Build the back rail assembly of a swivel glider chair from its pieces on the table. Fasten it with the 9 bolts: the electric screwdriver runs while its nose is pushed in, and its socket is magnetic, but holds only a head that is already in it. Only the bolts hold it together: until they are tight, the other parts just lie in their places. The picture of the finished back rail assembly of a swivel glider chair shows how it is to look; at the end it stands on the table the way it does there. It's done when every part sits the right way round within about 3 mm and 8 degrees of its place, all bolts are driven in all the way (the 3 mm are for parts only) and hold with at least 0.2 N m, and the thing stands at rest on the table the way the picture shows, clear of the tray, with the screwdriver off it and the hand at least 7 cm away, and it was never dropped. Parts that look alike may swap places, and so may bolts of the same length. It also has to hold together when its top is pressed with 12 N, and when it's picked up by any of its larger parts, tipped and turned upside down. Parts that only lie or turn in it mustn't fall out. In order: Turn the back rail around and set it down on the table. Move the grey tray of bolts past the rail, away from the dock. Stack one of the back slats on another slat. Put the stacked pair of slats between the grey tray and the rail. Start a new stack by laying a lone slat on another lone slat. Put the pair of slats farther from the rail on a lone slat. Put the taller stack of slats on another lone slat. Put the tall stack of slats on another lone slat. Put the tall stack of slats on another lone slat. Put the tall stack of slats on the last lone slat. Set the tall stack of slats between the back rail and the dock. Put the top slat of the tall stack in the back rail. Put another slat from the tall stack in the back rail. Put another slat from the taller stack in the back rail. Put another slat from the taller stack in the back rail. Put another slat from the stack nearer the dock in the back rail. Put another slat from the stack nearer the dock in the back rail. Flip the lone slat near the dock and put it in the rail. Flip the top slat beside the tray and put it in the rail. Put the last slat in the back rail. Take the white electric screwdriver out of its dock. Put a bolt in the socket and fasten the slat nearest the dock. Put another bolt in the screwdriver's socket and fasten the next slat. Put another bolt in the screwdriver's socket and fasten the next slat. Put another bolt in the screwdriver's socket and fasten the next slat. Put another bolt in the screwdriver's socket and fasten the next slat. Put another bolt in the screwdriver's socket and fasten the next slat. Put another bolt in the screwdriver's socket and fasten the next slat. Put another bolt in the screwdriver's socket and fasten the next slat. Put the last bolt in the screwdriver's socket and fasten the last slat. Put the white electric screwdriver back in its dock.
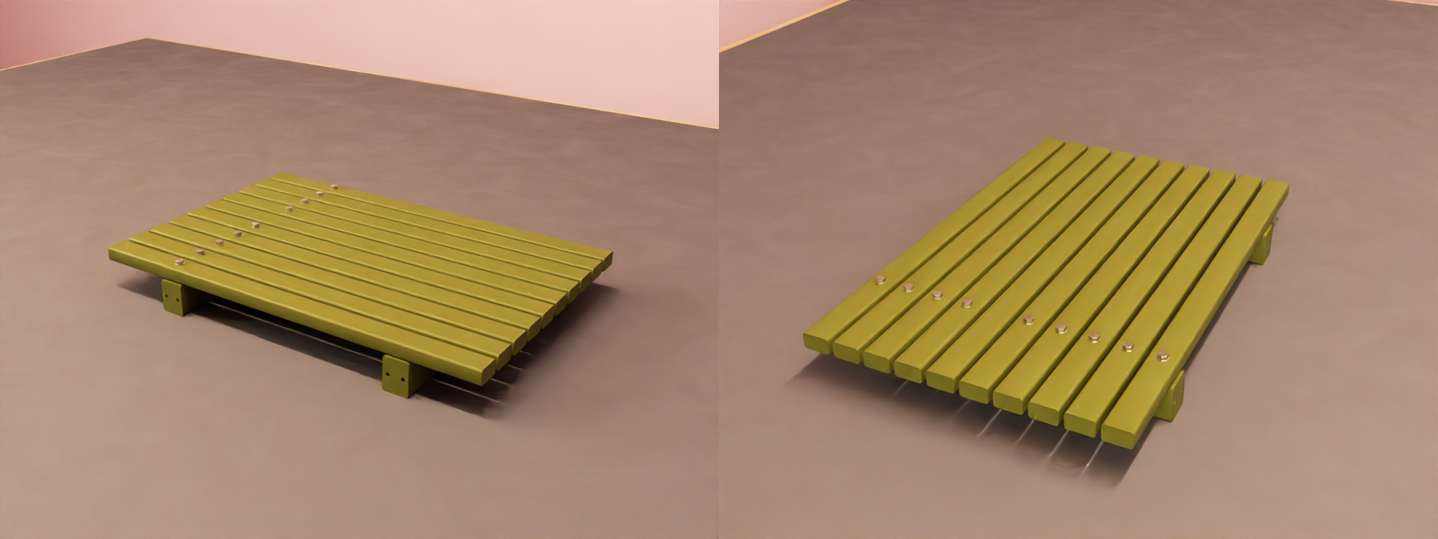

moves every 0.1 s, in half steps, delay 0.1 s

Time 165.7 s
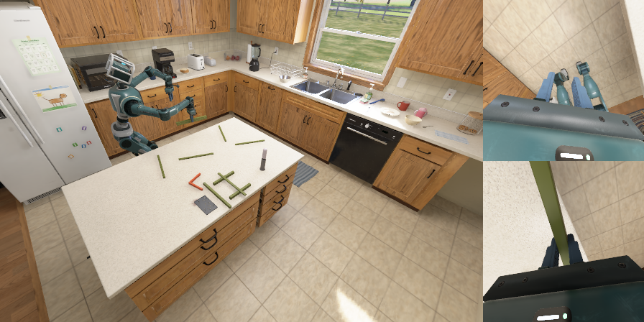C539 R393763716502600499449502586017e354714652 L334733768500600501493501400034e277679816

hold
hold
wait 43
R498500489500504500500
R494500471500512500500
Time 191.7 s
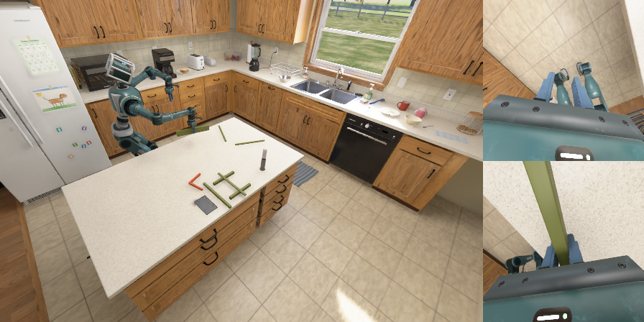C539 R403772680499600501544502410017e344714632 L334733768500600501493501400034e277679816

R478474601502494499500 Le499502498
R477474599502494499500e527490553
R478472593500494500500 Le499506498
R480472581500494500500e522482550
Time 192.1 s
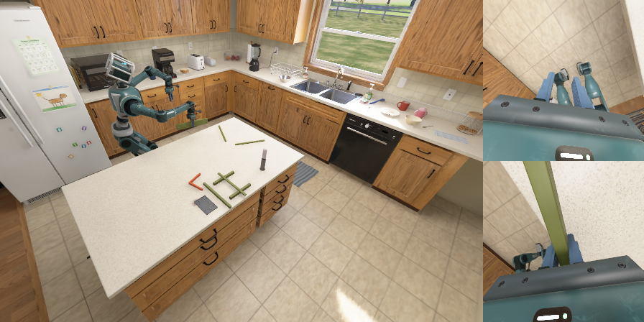C539 R397766704499600501549502413017e350713643 L334733768500600501493501400034e277679816

R484484558 Le499508498
R493486538503498500500e508488525
R496496514
hold
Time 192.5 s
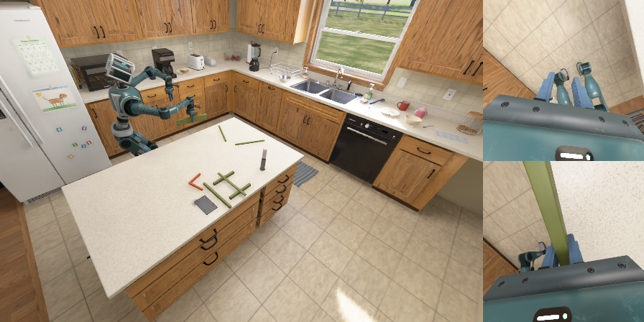C539 R394763716498600502551502414017e354712652 L334733768500600501493501400034e277679816

hold
hold
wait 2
B500500505
B500500519
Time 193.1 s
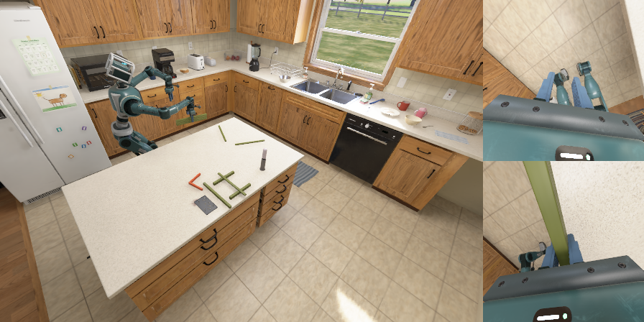C539 R394763716498600502551502414017e354711652 L334733768500600501493501400034e277679816

B500500537
B500500550
B500500555
R500498500499500498500 B500500551
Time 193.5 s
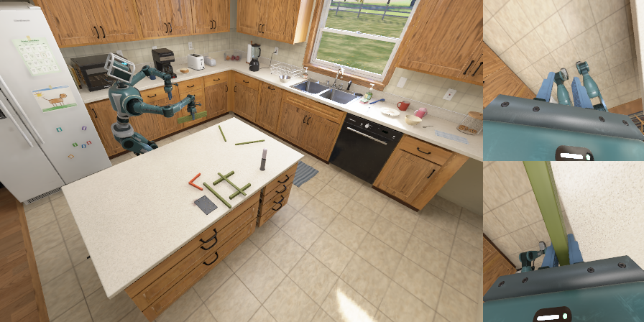C539 R394763728498600502558503418017e360711663 L330733775500600501501501400034e268679819

B500500538
B500500519
R500498497 B502500504
B505500498
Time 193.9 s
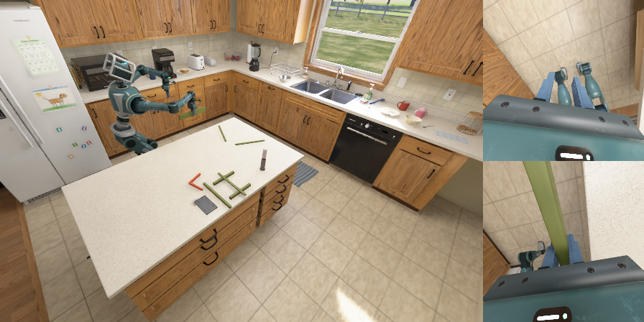C539 R391763749499600501568501427017e366711678 L321733787500600501515501401034e255679822

B509500499
B513500500
B517500500
B522500500
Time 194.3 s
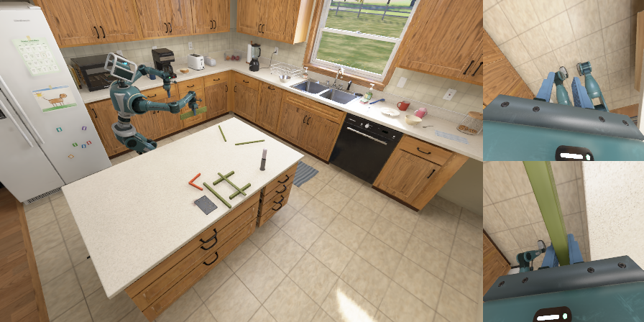C539 R394763751499600501568502427017e368711680 L324733789500600501514501401034e258679824

B526500500
B530500500
B534500500
B537500500
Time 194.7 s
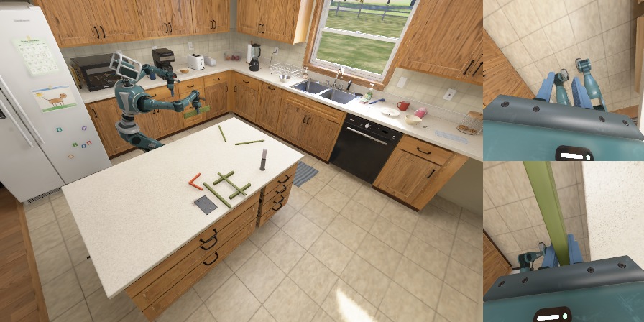C539 R402763759499600501568502427017e376711688 L332733797500600501514501401034e267679832

B541500500
B544500500
B547500500
B551500500
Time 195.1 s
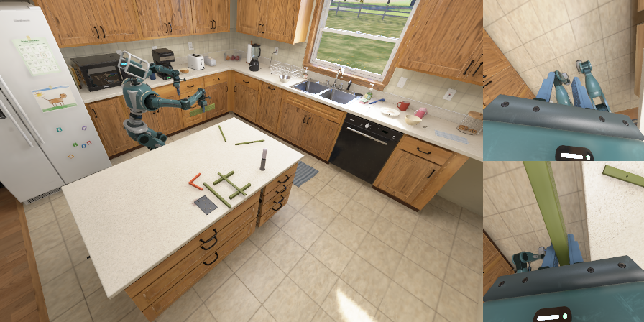C539 R415763771499600501568502427017e389711700 L345733809500600501514501401034e280679844

B554500500
B557500500
B560500500
B563500500
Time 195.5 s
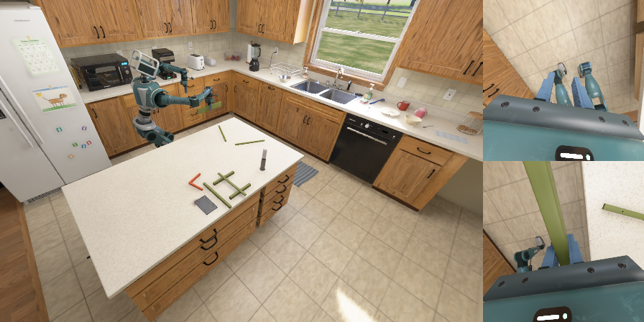C539 R432763787499600501568502427017e406711716 L362733825500600501514501401034e297679860

B564500500
B566500500
B567500500
B570500500
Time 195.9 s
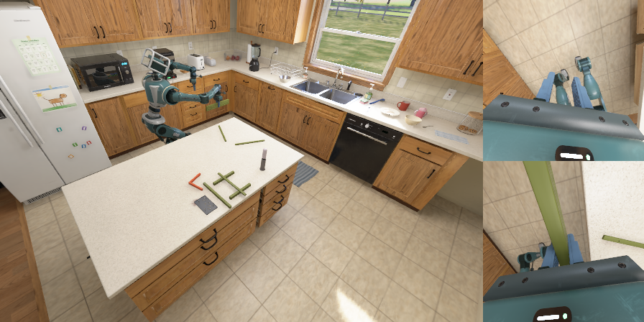C539 R453763807499600501568502427017e427711736 L383733845500600501514501401034e317679880

B570500500
B572500500
B573500499
B573500499
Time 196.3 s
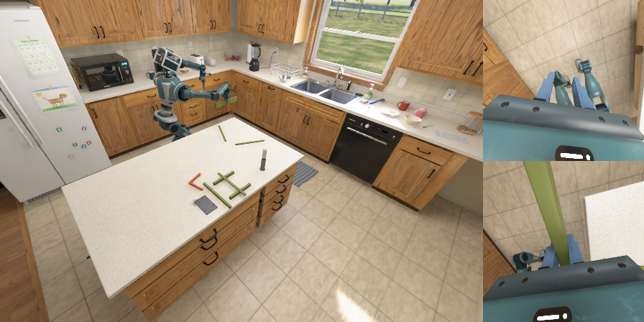C539 R476763829499600501568502427017e450711758 L406733867500600501514501401034e340679902

B573500500
B574500500
B574500500
B574500500
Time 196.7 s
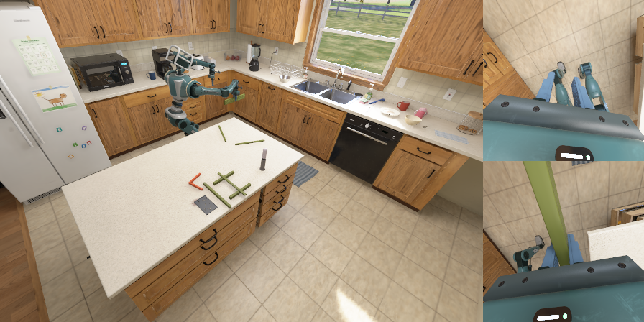C539 R500763851499600501568502427017e474711780 L430733889500600501514501401034e364679924

B573500500
B572500500
B571500500
B570500500
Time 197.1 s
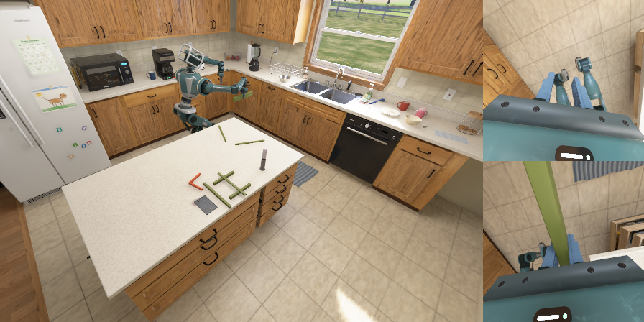C539 R524763873499600501568502427017e497711803 L454733912500600501514501401034e388679947

B568500500
B567500500
B566500499
B562500499
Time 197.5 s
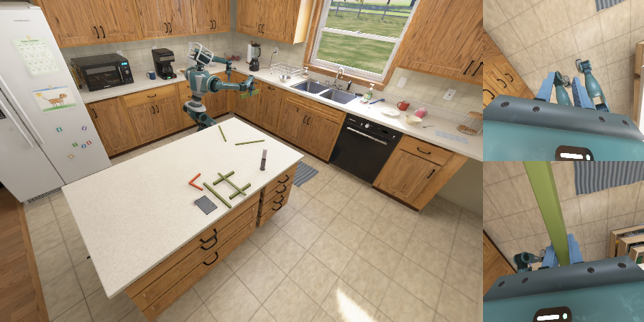C539 R543763892499600501568502427017e520711824 L473733930500600501514501401034e410679968

B560500500
B557500500
B555500500
B551500500
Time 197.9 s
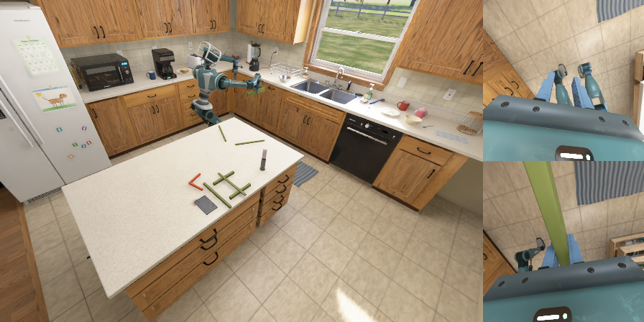C539 R565763913499600501568502427017e539711842 L495733951500600501514501401034e430679986

B549500500
B546500500
B542500500
B538500500
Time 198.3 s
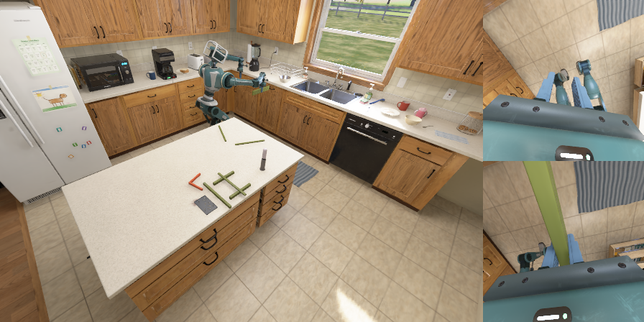C539 R581763928499600501568502427017e555711857 L511733966500600501514501401034e446679999

B534500500
B530500500
B526500500
B523500500
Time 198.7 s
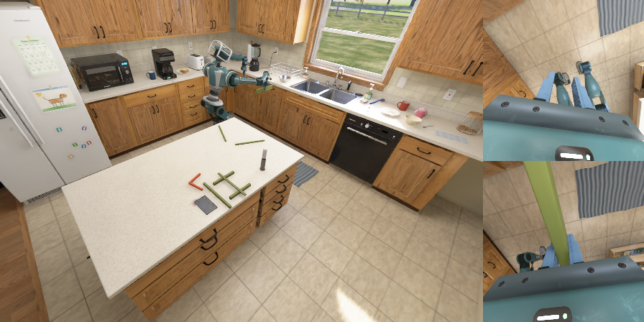C539 R593763938499600501568502427017e566711868 L523733977500600501514501401034e457679999

B518500500
B515500500
B510500500
B506500500
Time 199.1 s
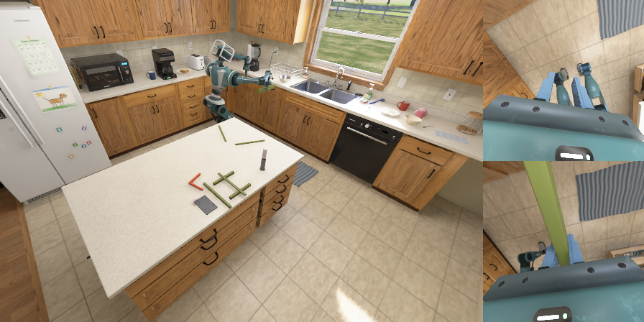C539 R599763944499600501568502427017e573711873 L529733983500600501514501401034e464679999

B502500499
B502500494
B505500487
B509500479
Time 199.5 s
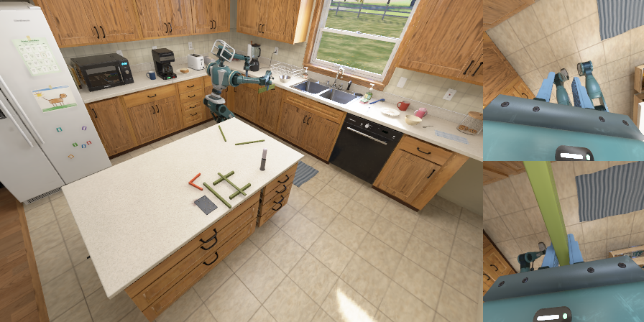C539 R600763944499600501567502426017e574711874 L531733983500600501513501401034e466679999

B513500470
B517500462
B520499455
B522499449
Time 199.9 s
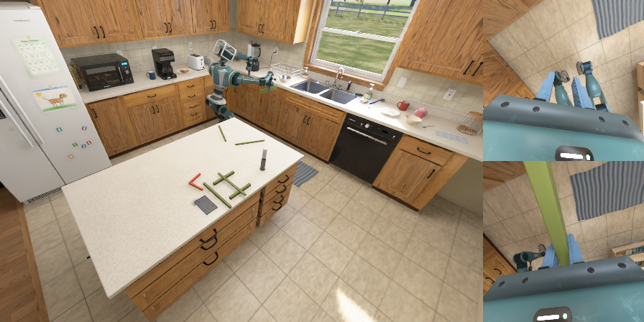C539 R606763934499600501561502420017e573711866 L540733979500600501504501400034e478679999

B524499442
B526498436
B528498433
B530498428
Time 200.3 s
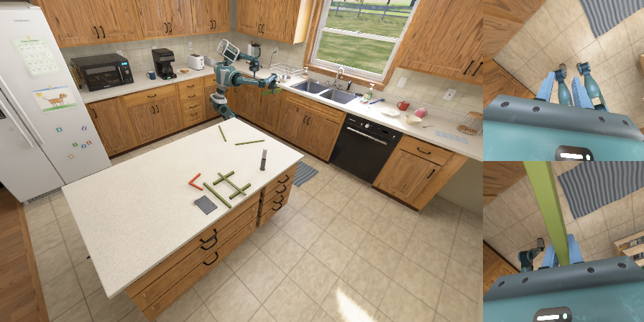C539 R615763913499600501546502411017e571711852 L558733969500600501487501401034e505679999

B532498425
B533497421
B533497421
B534497418
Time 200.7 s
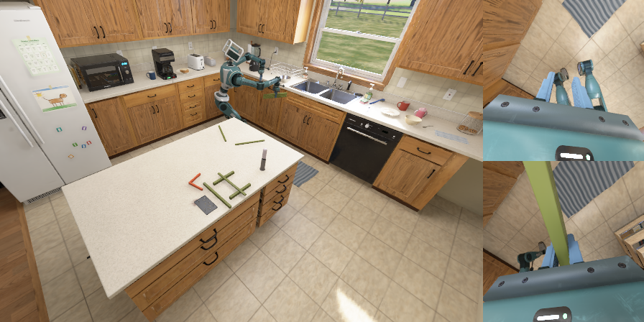C539 R622763883499600502524502403017e564711834 L579733950500600501464501407034e538679999

B533498420
B533498420
B533498422
B532498424
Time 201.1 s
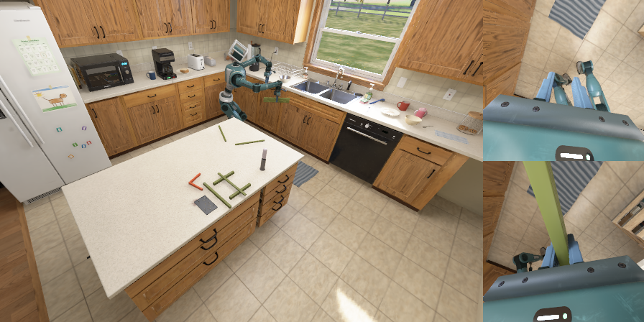C539 R620763850500600502499502400017e552711816 L595733926501600501442501418034e572679996

B530498428
B528498432
B526498437
B524499443
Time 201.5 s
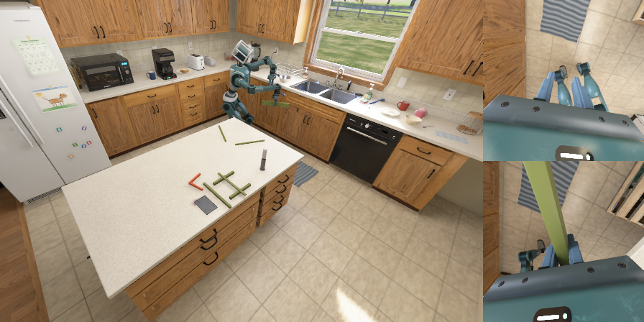C539 R612763821500600502477502403017e538711803 L605733900501600501425501433034e598679974

B521499449
B518499456
B516499464
B513500471
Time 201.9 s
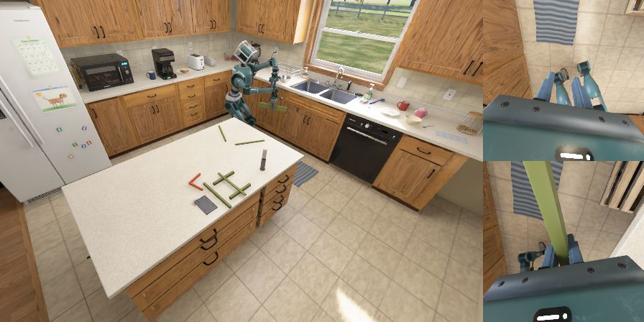C539 R602763802500600502461502408017e526711796 L608733881501600501416501446034e613679955

B509500478
B505500487
hold
B500500499
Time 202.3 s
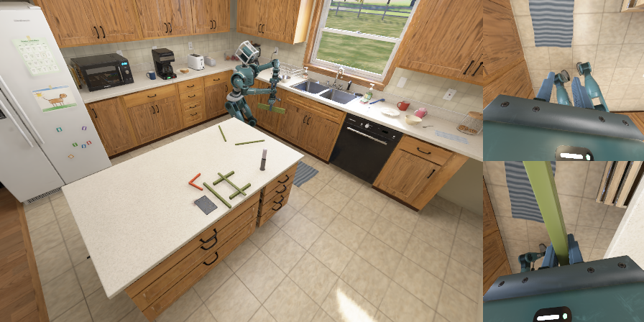C539 R597763794501600502455502411017e521711794 L608733873501600501412501452034e618679946

B501500498
B502500496
B502500495
B503500494
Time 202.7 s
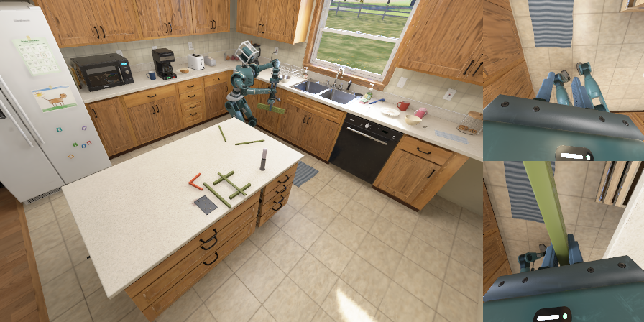C539 R596763793501600502455502411017e521711794 L608733872501600501412501453034e619679946

B503500492
B504500491
B504500490
B505500489
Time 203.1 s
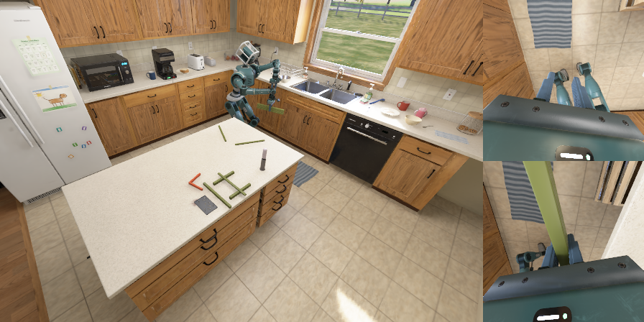C539 R594763791501600502452502412017e519711793 L608733869501600501411501455034e620679943

B505500488
B506500487
B506500486
B506500485
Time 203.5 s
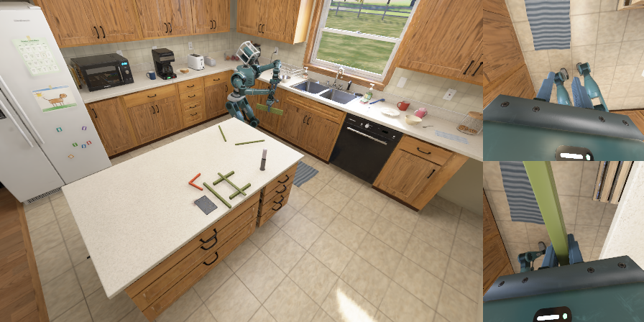C539 R591763787501600502449502414017e516711792 L608733865501600500409501458034e623679938

B506500484
B507500484
B507500483
B507500483
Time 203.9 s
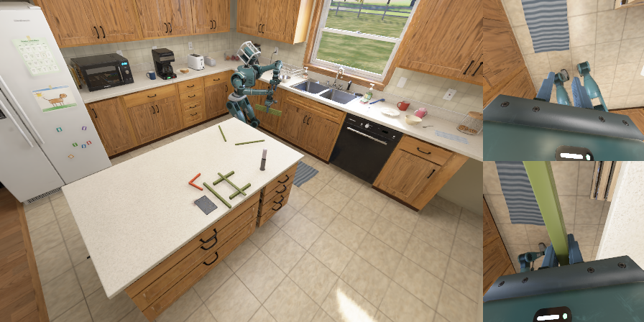C539 R587763782501600502445502416017e512711791 L607733859501600500407501463034e626679931

B507500483
B507500483
B507500483
B507500483
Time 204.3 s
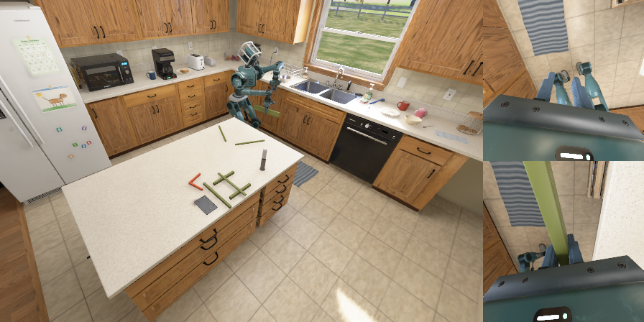C539 R583763778501600502441502419017e508711790 L607733854501600500406501467034e629679924

B507500483
B507500483
B507500484
B507500484
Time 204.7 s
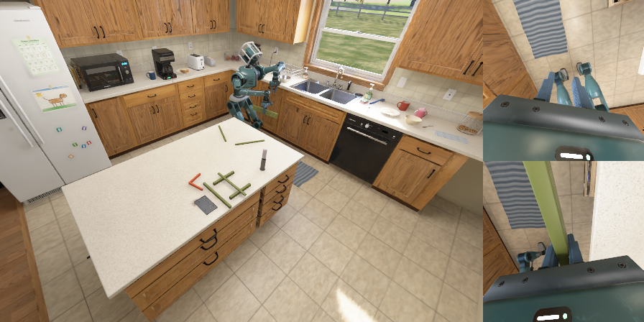C539 R577763772501600502437502423017e503711789 L605733847501600500404501473034e631679917

B507499485
B506499486
B506500486
B505500487
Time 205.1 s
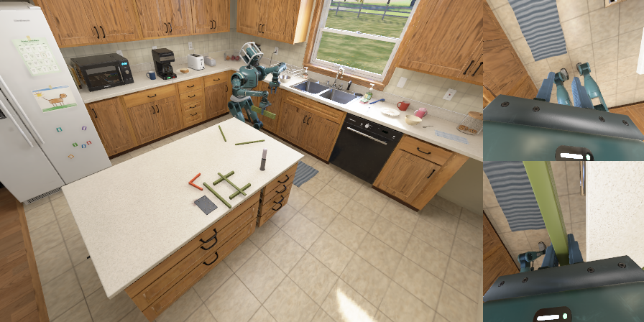C539 R572763768501600502433502426017e499711788 L604733841501600500403501477034e633679910

B504500489
B504500490
B504500491
B504500492
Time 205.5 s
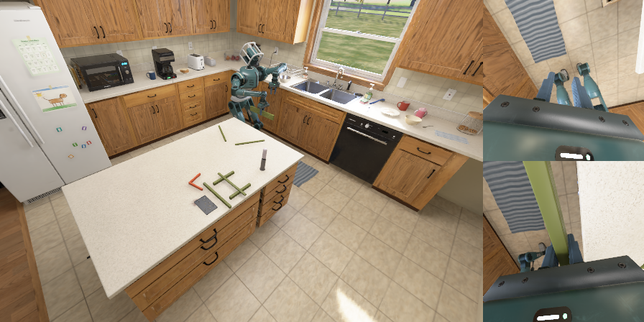C539 R569763766501600501431502428017e496711788 L603733838501600500402501480034e635679905

B503500494
B502500495
B501500496
hold
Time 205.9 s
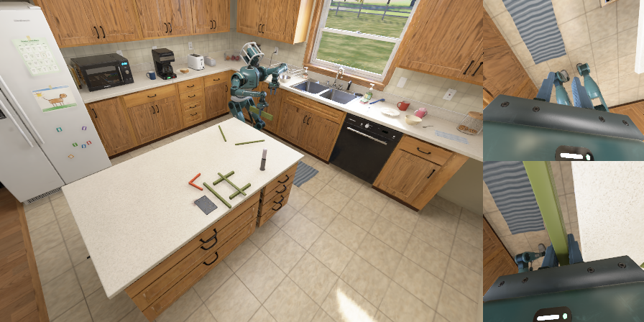C539 R566763764501600501429502430017e495711788 L602733835501600500402501483034e635679901

B501500499
B506500499
B517500500
B529500500
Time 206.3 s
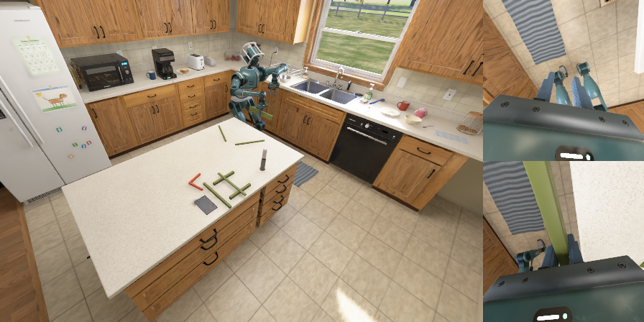C539 R566763763501600501429502430017e495711787 L602733834502600500401502483034e636679900

B540500500
B549500499
B557500499
B561500499
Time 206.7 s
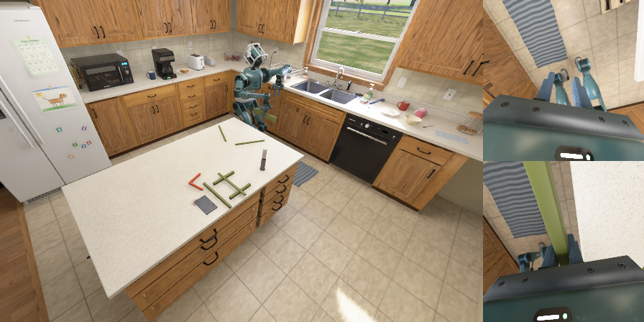C539 R577763751501600501428502430017e506711775 L614733822502600500401502483034e648679888

B562500500
B562500500
B560500499
B554500499
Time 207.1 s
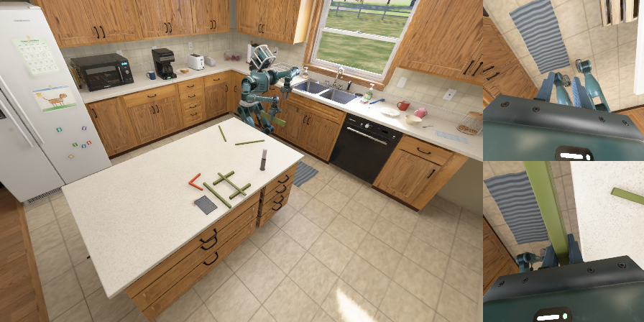C539 R594763734501600501428502430017e525711756 L631733805501600500401501484034e667679869

B544500500
B534500500
B523500500
B511500500
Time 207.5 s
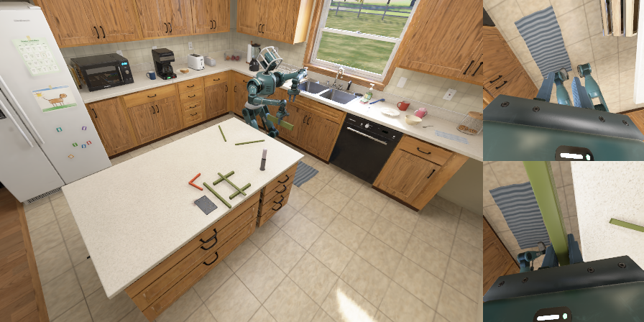C539 R610763718501600502428502430017e540711741 L647733789501600500401501484034e682679854

hold
hold
hold
hold
